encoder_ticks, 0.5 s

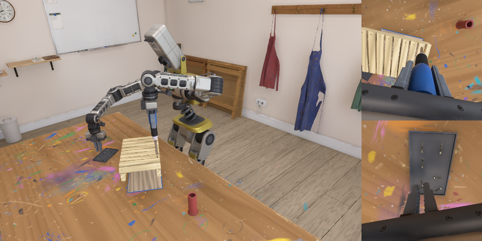R joints 73 28 -84 67 -103 82 -7, 544 -181 59, 0 0 -100, -73 69 0, 10. L joints 134 55 -116 91 -66 101 1, 435 318 365, 0 0 -100, 53 85 0, 36. Torso joints 395. Base. Camera 992 1244 868, -55 -72 -42, -77 63 -6
2878,2370,1093,2813,876,2983,1964,10,3572,2672,729,3088,1300,3196,2064,36,395,0,0,2048

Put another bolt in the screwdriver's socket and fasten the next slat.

2878,2370,1093,2814,875,2983,1964,10,3565,2677,728,3097,1297,3188,2067,26,395,0,0,2048
